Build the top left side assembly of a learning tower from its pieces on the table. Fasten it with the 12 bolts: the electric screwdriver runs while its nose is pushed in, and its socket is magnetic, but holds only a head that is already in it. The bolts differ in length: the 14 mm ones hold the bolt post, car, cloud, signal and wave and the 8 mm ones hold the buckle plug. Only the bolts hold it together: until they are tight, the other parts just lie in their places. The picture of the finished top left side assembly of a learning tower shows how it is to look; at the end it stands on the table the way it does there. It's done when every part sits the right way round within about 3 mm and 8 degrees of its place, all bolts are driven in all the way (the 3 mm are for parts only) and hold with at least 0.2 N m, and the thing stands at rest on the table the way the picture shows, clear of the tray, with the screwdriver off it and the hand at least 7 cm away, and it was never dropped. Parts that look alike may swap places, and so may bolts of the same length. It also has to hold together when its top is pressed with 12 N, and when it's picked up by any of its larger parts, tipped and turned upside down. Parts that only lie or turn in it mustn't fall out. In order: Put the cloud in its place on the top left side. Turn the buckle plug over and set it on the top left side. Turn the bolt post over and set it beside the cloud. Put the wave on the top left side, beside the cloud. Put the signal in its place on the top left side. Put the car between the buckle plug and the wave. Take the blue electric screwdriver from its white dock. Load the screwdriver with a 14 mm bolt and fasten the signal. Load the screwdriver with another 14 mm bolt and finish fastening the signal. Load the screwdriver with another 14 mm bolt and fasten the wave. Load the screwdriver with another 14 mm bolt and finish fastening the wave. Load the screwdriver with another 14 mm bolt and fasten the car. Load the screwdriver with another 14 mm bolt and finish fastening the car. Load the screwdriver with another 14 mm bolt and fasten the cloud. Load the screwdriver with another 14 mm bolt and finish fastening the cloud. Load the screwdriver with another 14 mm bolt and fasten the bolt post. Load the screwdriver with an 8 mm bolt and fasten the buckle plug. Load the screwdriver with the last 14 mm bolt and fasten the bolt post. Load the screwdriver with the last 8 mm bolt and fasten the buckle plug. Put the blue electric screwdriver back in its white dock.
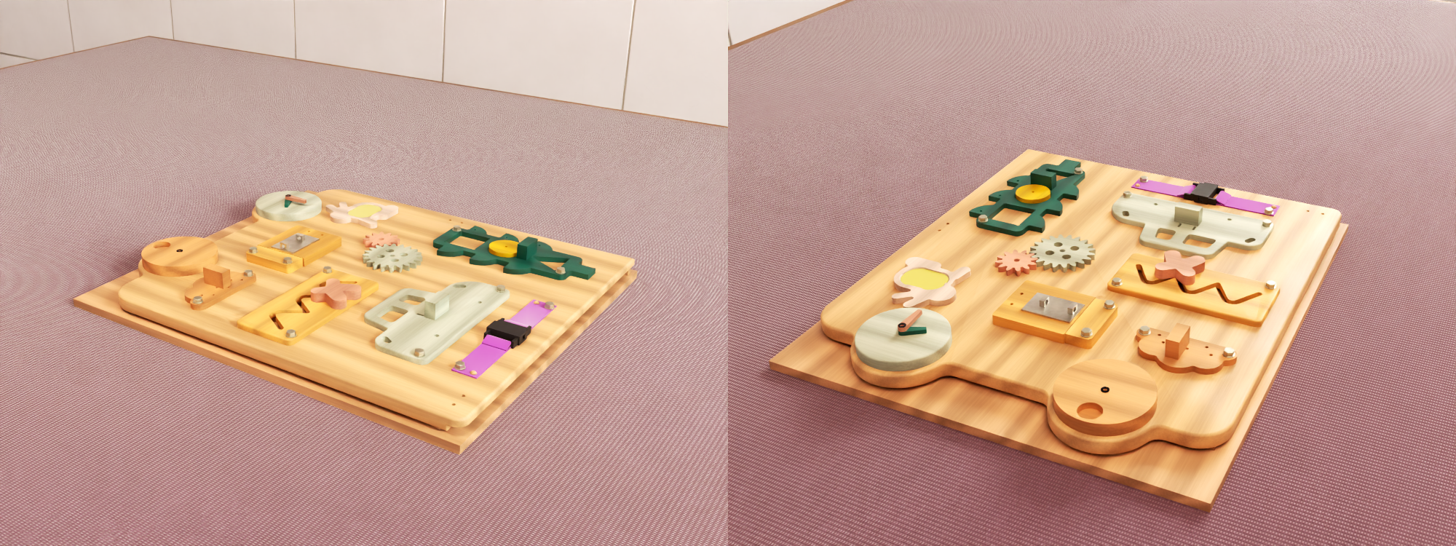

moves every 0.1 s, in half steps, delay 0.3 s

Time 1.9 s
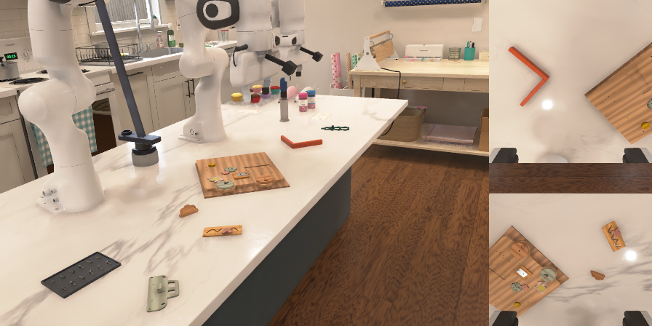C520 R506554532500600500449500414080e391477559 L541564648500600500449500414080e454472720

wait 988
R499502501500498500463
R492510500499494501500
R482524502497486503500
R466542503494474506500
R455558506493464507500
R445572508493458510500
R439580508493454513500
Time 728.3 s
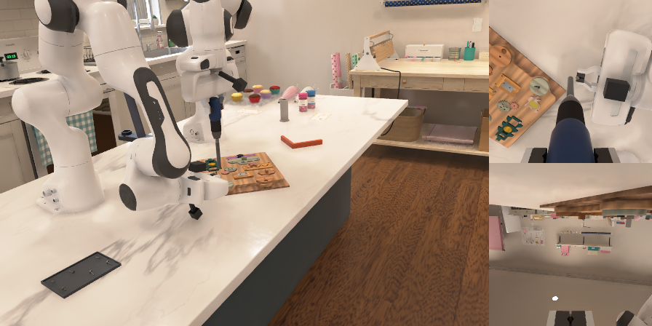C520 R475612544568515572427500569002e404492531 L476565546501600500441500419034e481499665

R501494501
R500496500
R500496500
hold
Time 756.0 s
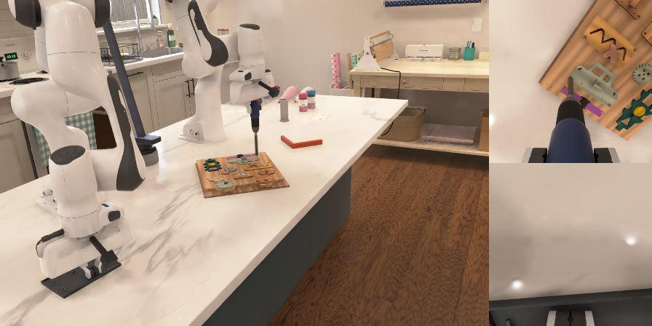C520 R407636464500600500431500428002e395491524 L504589635501600500432500426034e442473713

R500472500 L499508501
R500468500
R500472500
R500478500
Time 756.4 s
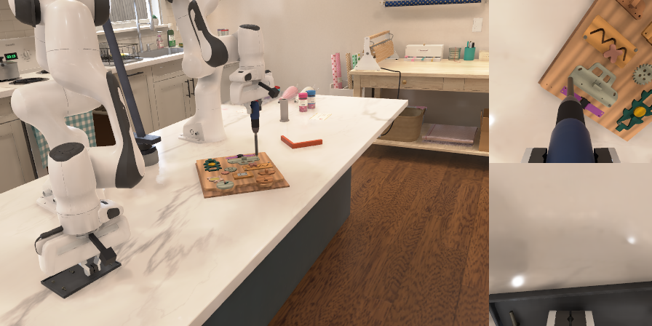C520 R407634464501600500431500428002e395490526 L504589635501600500432500426034e443473712

R500488500
L500508500
hold
L499508501
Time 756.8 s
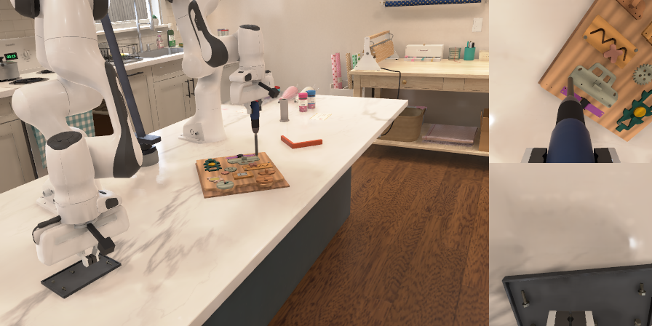C520 R406628464500600500431500428002e393486530 L504589635501600500432500426034e443473712

hold
L499508501
hold
hold
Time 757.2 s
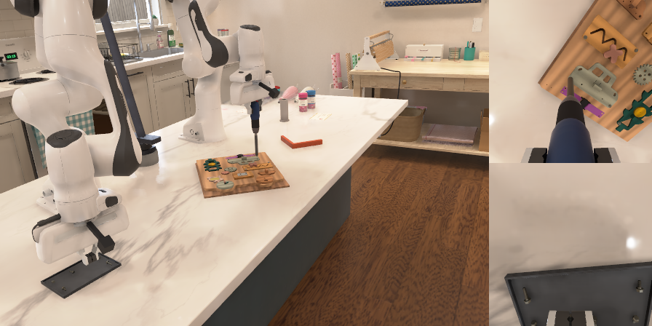C520 R407627464500600500431500428002e392486531 L505590635500600500433500426034e443473712

hold
hold
L499508501
hold
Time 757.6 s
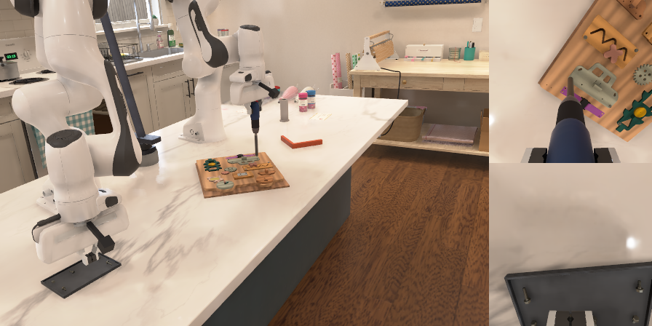C520 R407627464500600500431500428002e392486531 L505590635500600500432500426034e443473712

hold
hold
hold
L499508501
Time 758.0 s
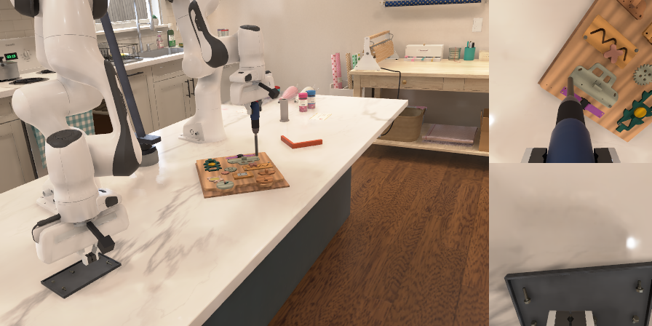C520 R407627464500600500431500428002e392486531 L505590635500600500432500426034e443473712

hold
hold
L499508501
hold
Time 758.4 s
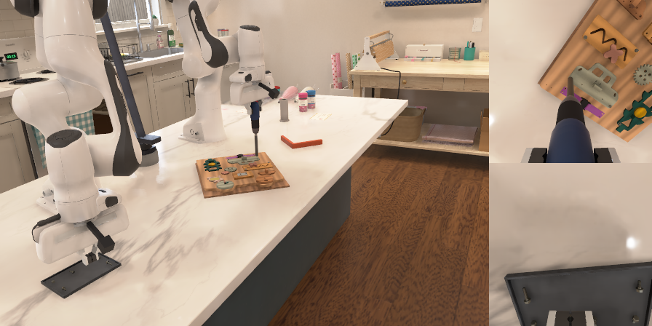C520 R407627464500600500431500428002e392486531 L504590635501600500432500426034e443473712

hold
hold
L499508501
hold
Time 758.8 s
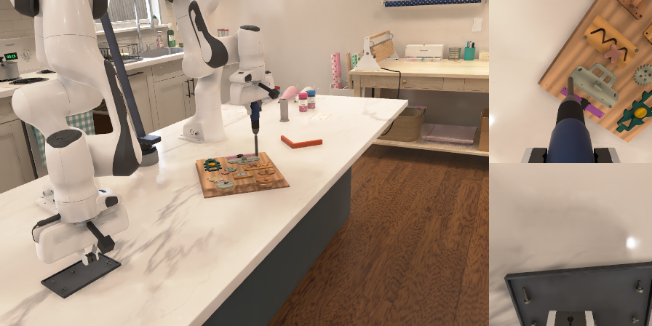C520 R407627464500600500431500428002e392486531 L504590635501600500432500426034e443473712

hold
L499508501
hold
hold
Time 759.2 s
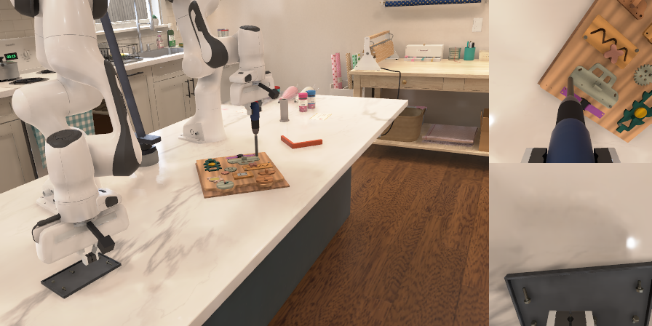C520 R407627464500600500431500428002e392486531 L504590635501600500432500426034e443473712

L500508500
hold
L499508501
hold
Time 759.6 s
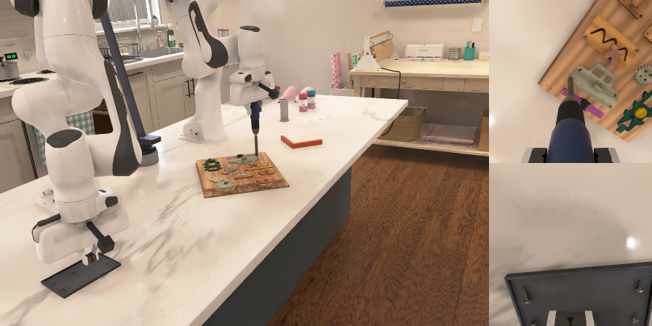C520 R407627464500600500431500428002e392486531 L504590635501600500432500426034e443473712

hold
hold
hold
L500508503
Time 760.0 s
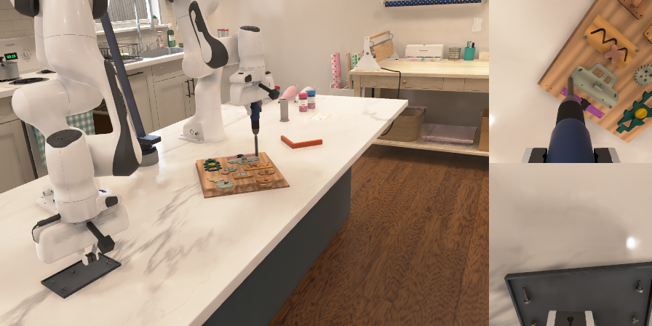C520 R407627464500600500431500428002e392486531 L504590635501600500433500426034e444473712

hold
hold
L499508501
hold
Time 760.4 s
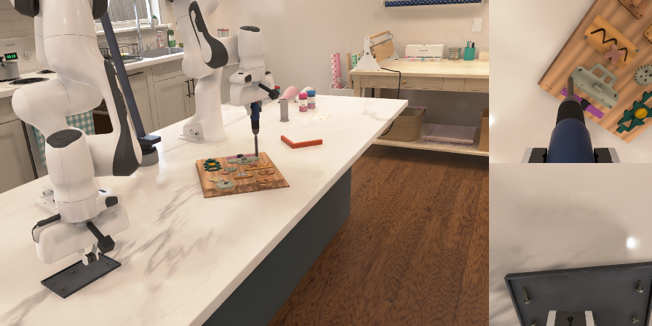C520 R407627464500600500431500428002e392486531 L505590635500600500432500426034e444473712

hold
hold
hold
hold
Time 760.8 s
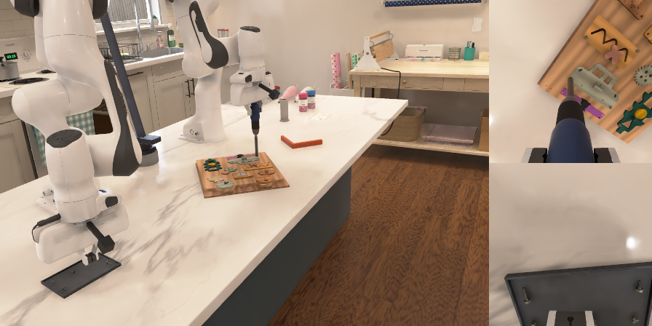C520 R407627464500600500431500428002e392486531 L505591635500600500433500426034e444473712

hold
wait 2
L499504501
L499498501
L499492501
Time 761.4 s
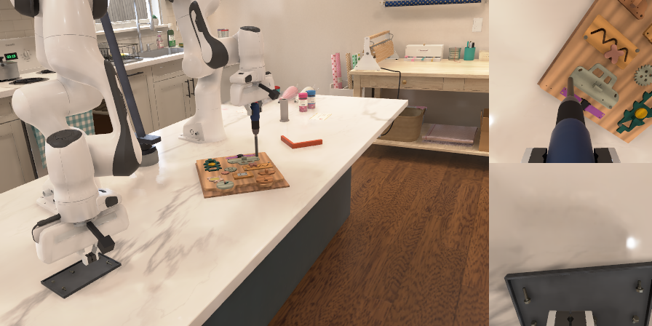C520 R407627464500600500431500428002e392486531 L505591635500600500432500426034e444473712

L500486500
L500474500
L501460499e465506513
L501454499
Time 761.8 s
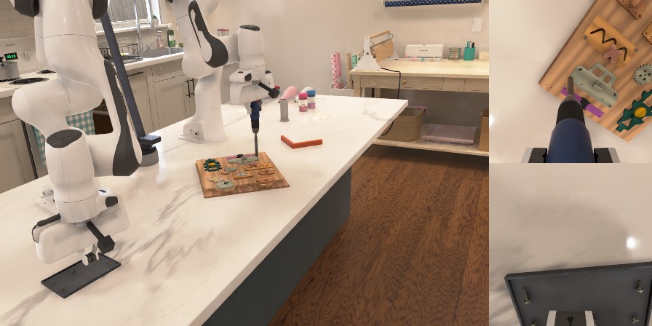C520 R407627464500600500431500428002e392486531 L504590636501600499432500426034e443473712

L500460500
L500468500
L500484500
L500492500
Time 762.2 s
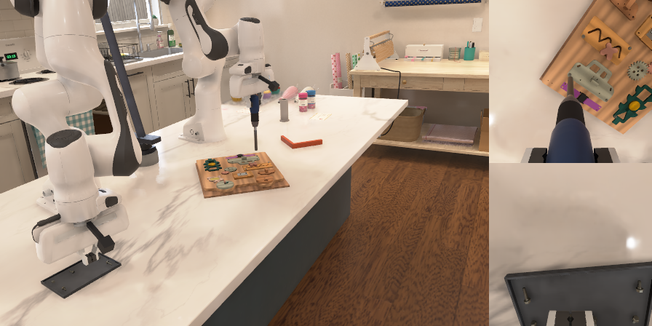C520 R407627464500600500431500428002e392486531 L504582635500600499432500426034e438474715

L500498500
hold
hold
hold
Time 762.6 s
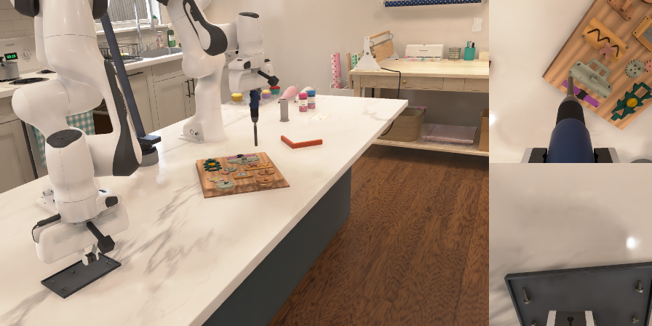C520 R407627464500600500431500428002e392486531 L504579635501600500432500426034e435475716

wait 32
R504500507504502499500 L500496492
R512498514507508496500 L500494477
R523494528511516491500 L501490453
R535492542518524487500 L499488432
R546490553527532484500 L496484415
R552488561531536483500 L491482403
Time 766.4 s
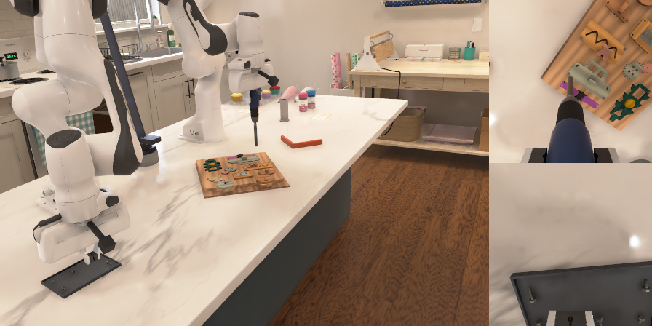C520 R408627465502600502429503430002e392486531 L504579633501600500432500426034e436474715

R555486564534538483500 L489480397
R558486567537538482500 L484482396
R558486567539536485500 L480482397
R558486567541534487500 L476484399
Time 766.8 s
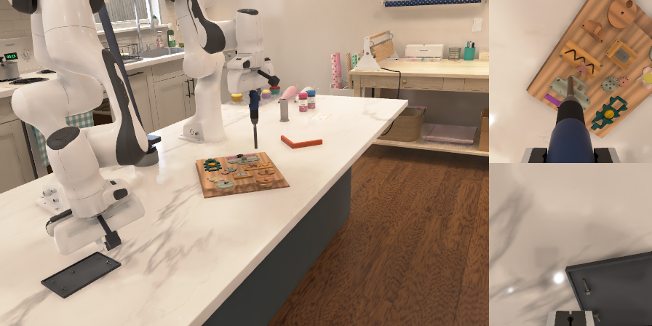C520 R417625476515597517416521449002e389483534 L504576616501600500433501426034e448473708

R556484566542534488500 L473484399497500500500
R556484566542532491500 L470486401
R556486566545530494500 L466484403
R556488566547530495500 L460484403
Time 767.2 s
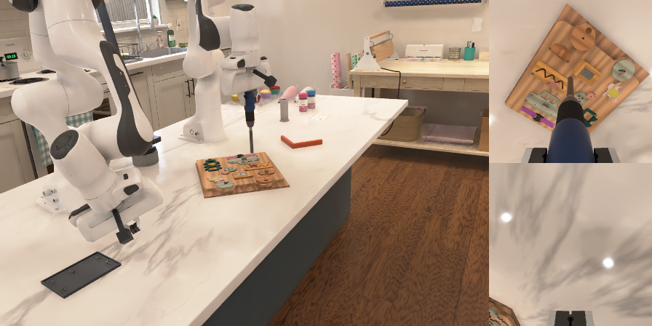C520 R429622490532588536410540482002e388482536 L499572594501600500433501426034e466475700

R556486566548528494500 L456484404
R556484566549526495500 L456484407
R555484567549524498500 L455484412
R553486566551522499500 L452486417
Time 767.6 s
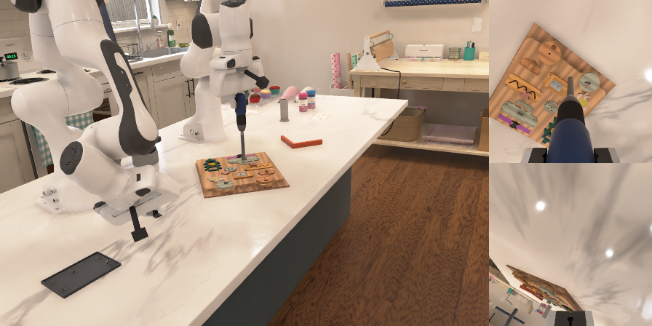C520 R441619504547572552412544518002e390482536 L492569573501600500433500426034e480483687

R553486566551518499500 L455490431
R553486563552516501500 L462492447e496538455
R553484563551514502500 L475494465
R549486561550512501500 L486496483
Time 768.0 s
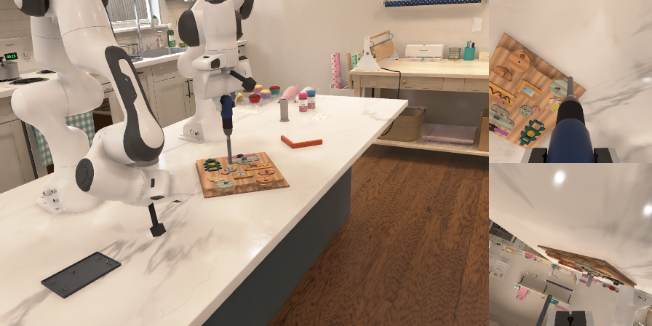C520 R453616519558550564419533548002e393485534 L482566554500600500433500426034e483494672

R543490553541508501500 L493498493
R533494541530506501500
R524496527517504500500
R514498517508502500500
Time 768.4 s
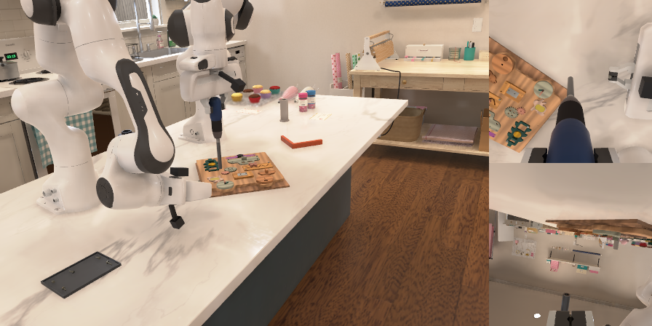C520 R464613532565526571425511565002e398489530 L477565546501600500433500426034e482500665

hold
hold
R500502500
hold
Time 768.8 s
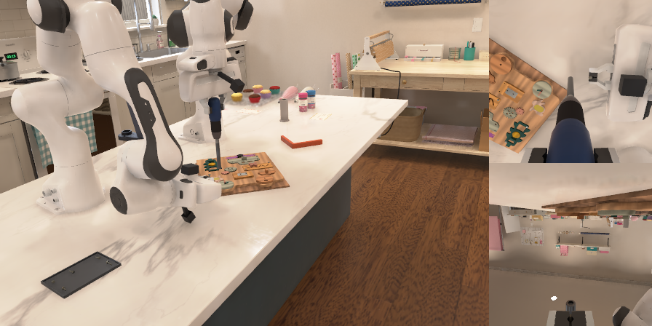C520 R470612539567515573427500568002e402492529 L476565546501600499433500426034e482500665

hold
hold
hold
hold
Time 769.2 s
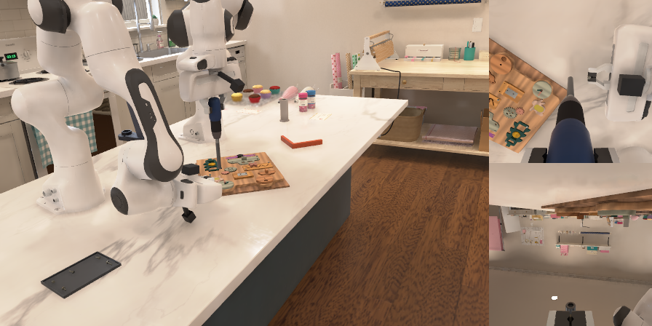C520 R470612539567515573427500568002e402492528 L476565546501600499433500426034e482500665

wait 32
R504498504
R510498513
R519500521
R523500528 L500498500
R523500525
R517498520
R510498513
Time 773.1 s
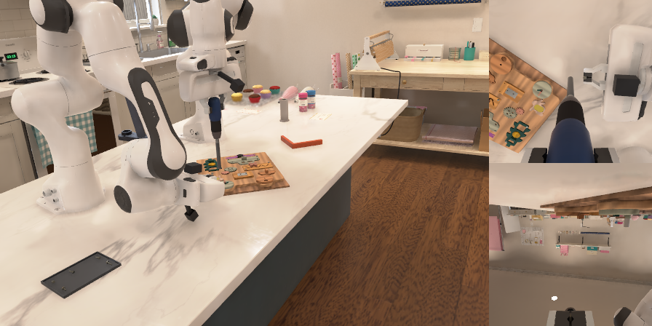C520 R472612541567515573426500568002e403492529 L476565546501600499433500426034e482500665

R504496507
R501496501
R501496501
R500496500
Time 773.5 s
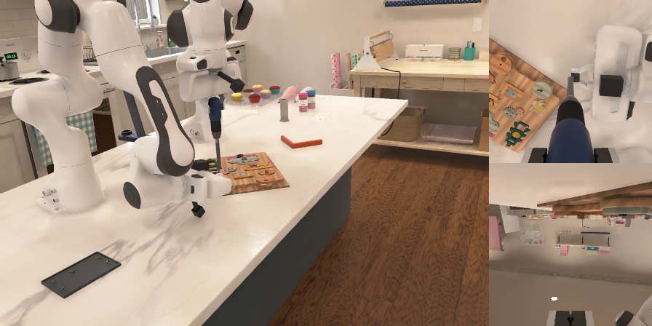C520 R476612546567515573426500568002e404492531 L476565546501600499433500426034e482500665

R500496500
R501496499
R501496499500498500500
R500496500500492500500
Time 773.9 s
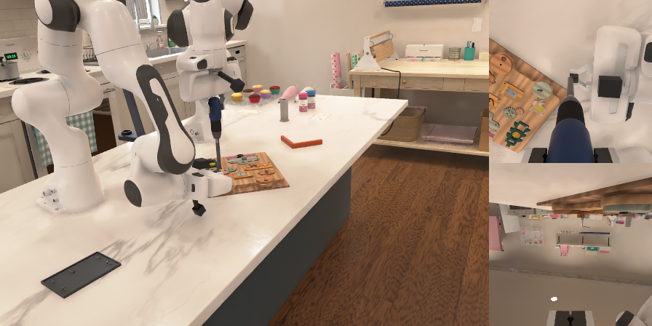C520 R476611546567515573427500568002e404491532 L476565546501600499433500426034e482500665

R500498500500488500500
R501498501501502499500
R500496500501520499500
R500496500500516500500
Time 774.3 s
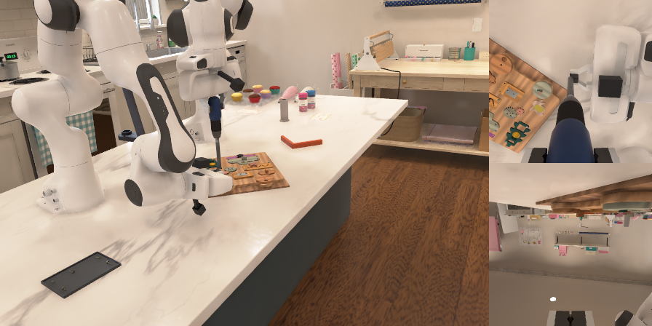C520 R476610546565516574425500566002e404491532 L476565546501600499433500426034e482500665

R499498499499498501500
R500498500500490500500
R500498500
hold
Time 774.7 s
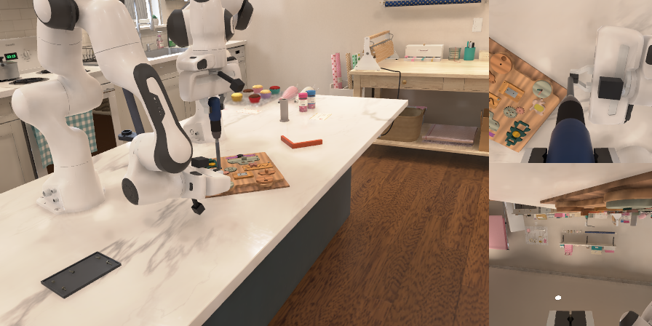C520 R476610546570515570429500571002e403490532 L476565546500600499433500426034e482500665

hold
R500498500
hold
hold
hold
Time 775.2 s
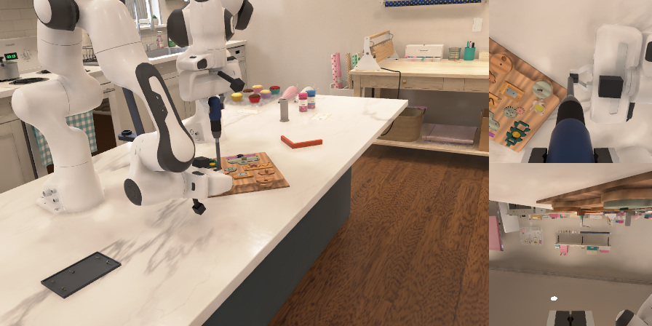C520 R476610546567515573426500568002e403491532 L476565546500600499433500426034e482500665

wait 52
R500498500500500500514
R500498500500500500511
R500500500
hold
hold
hold
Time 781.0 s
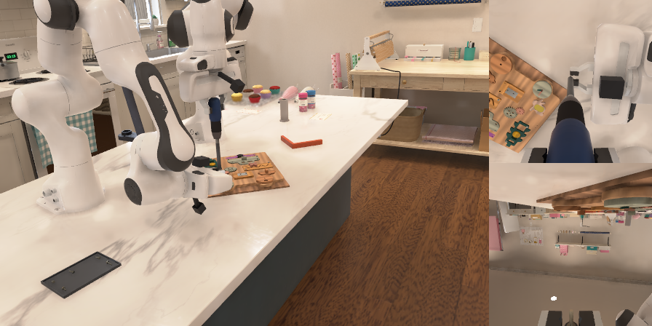C520 R476609546567515573426500568013e403491532 L476566546501600499433500426034e482500665

R499502499
R496502496
R490502490499500499500 L501496501
R480502481496498499500 L507498507
R470504468490498499497 L513498515
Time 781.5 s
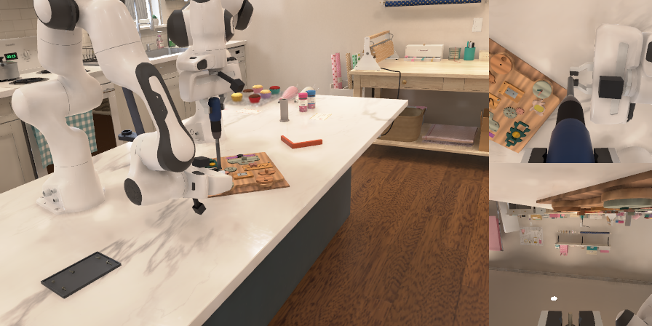C520 R476610546567515573426500568013e403491532 L476565546501600499433500426034e482500665

R457506458477496498507 L524502529
R445508450466494495500 L533506543
R438510443457490495500 L548508557
R434514442452486495500 L553512569
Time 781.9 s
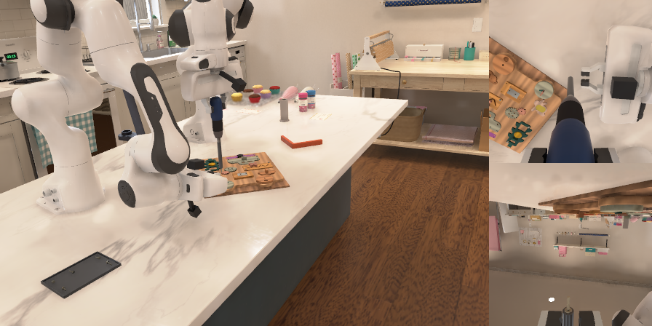C520 R472610542566517573426503567013e402490531 L478565547501600499433500426034e482499667

R435514440449482495500 L559512574
R434514439448482497500 L559514577
R434512439448480497500 L563514578
R434512442449476498500 L563516578
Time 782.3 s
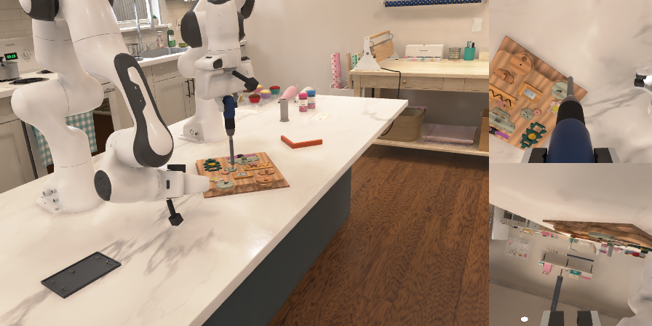C520 R459613530563536569422525558010e395486534 L487567559501600499433500426034e484491677

R433514440450474499500 L562516577
R433514437452472501500 L559518577e486478543
R433514437453470502500 L559518574
R433512437455470504500 L555520570
